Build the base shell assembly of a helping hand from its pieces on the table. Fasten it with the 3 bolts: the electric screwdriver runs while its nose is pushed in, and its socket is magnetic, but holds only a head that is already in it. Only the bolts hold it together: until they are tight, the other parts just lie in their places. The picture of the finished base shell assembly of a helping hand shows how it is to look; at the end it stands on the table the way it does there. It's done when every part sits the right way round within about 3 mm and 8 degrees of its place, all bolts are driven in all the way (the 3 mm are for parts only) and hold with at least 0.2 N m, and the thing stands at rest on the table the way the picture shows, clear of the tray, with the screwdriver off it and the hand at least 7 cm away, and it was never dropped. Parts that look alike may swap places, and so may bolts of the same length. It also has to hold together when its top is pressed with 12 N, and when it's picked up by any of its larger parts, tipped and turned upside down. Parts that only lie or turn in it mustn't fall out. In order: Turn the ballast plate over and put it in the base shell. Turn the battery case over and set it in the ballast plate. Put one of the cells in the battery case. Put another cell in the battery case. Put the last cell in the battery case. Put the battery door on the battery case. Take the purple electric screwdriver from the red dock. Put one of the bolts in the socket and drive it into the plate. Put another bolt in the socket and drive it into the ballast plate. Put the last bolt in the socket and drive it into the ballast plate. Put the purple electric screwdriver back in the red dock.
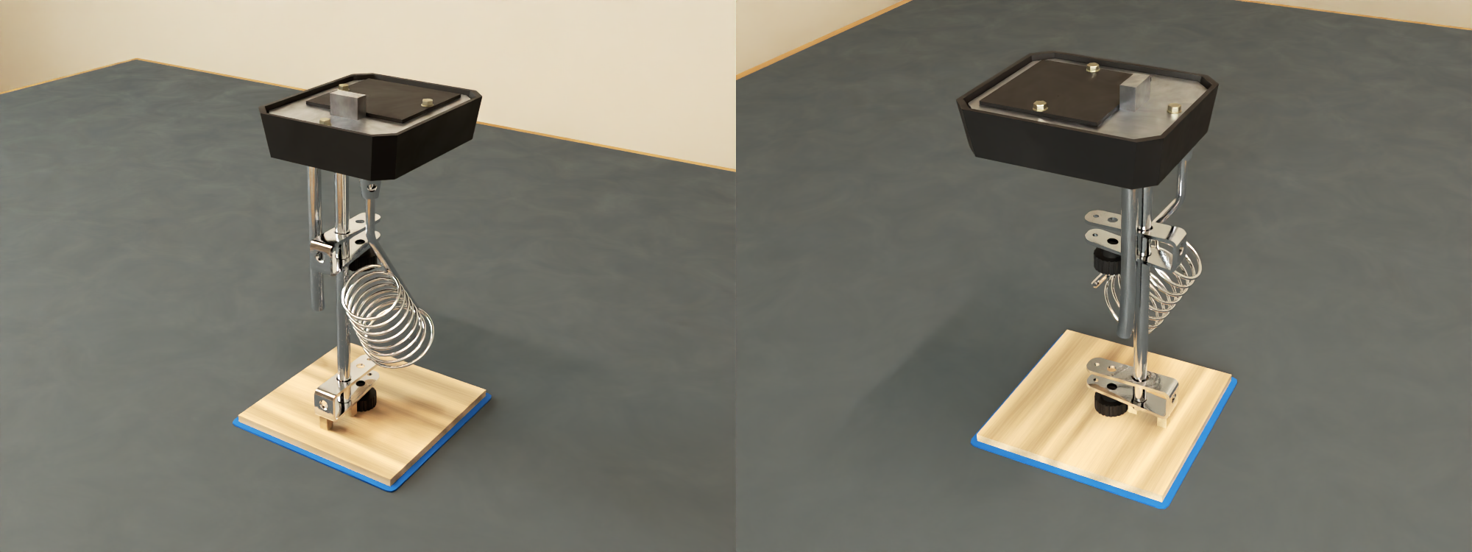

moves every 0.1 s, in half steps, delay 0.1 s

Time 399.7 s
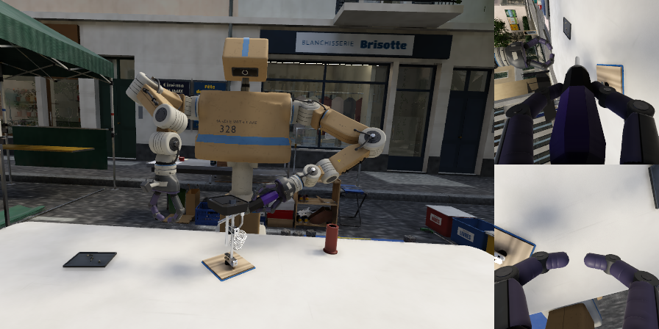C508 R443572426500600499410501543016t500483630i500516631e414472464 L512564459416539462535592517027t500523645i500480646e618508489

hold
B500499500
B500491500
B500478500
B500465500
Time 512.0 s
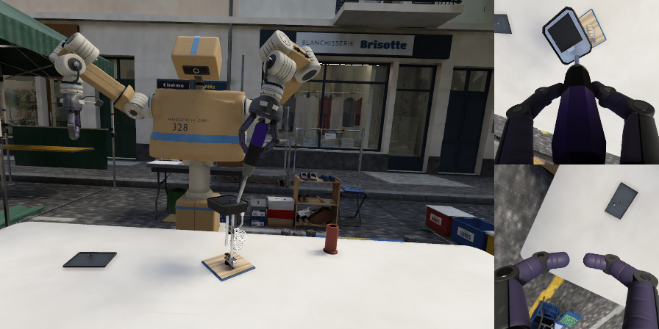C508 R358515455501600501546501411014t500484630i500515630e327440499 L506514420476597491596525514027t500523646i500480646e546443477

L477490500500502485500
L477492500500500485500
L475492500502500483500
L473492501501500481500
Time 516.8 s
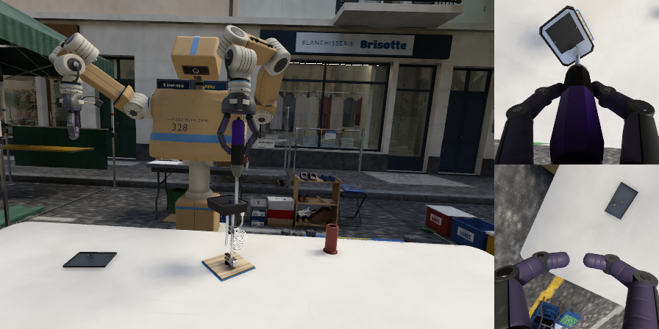C508 R358516455501600501546501411014t500484630i500515630e327440499 L495514418502600494599499514027t500523646i500480646e520439472

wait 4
L501500504
L501504504
L503508503
L503508503
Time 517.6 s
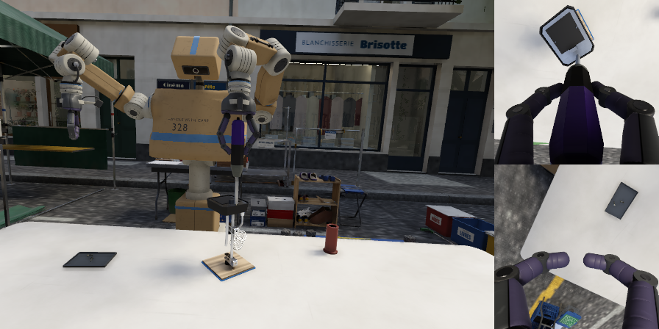C508 R358516455501600501546501411014t500484630i500515630e327440499 L495514418502600494599499514027t500523645i500480646e520439472

hold
hold
L503504503
L503506503
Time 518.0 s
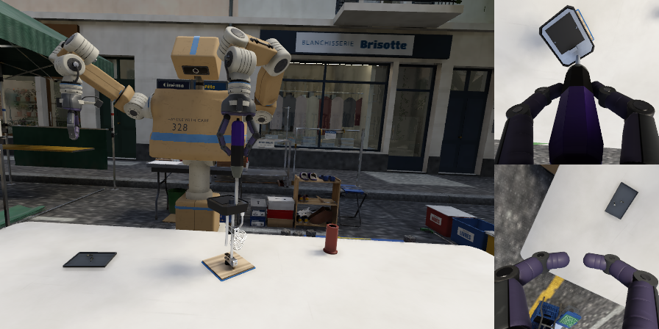C508 R358516455501600501546501411014t500484630i500515630e327440498 L495515418502600494599499514027t500523645i500480646e520439471

hold
hold
hold
hold
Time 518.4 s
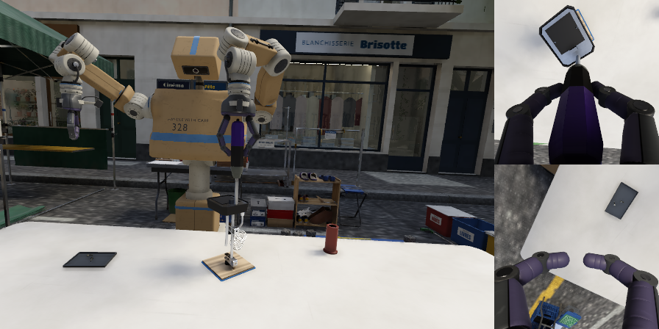C508 R358516455501600501546501411014t500484630i500515630e327440498 L495515419502600494599499514027t500523645i500479646e520440471

L503504503
L503506503
hold
hold
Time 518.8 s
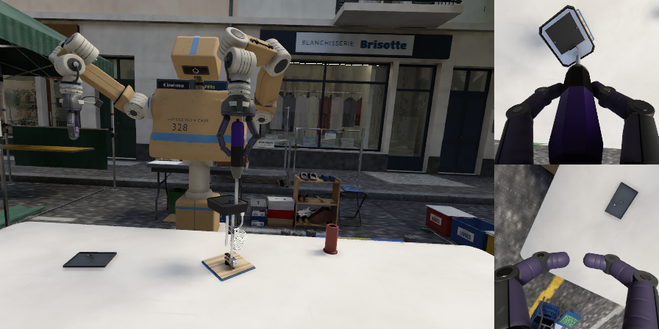C508 R358516455501600501546501411014t500484630i500515630e327440498 L495515418502600494599499514027t500523645i500479646e520440471

hold
L505504503
hold
L505504503
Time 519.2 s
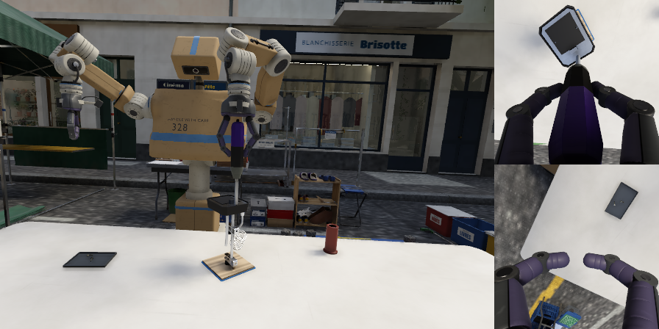C508 R358516455501600501546501411014t500484630i500515630e327440498 L495515418502600494599499514027t500523645i500479646e521440471

L505506503
hold
hold
L505504505
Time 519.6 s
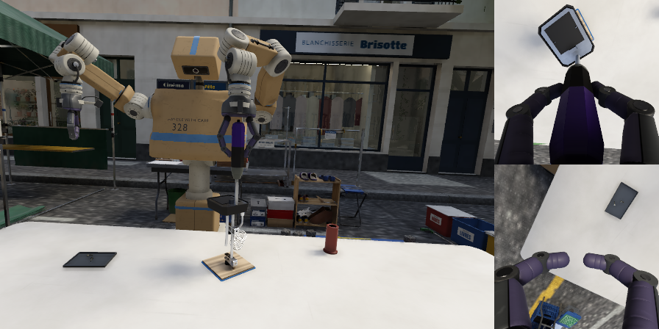C508 R358516455501600501546501411014t500484630i500515630e327440498 L495516418501600494599499514027t500523645i500480645e521440471

hold
hold
L505506503
hold
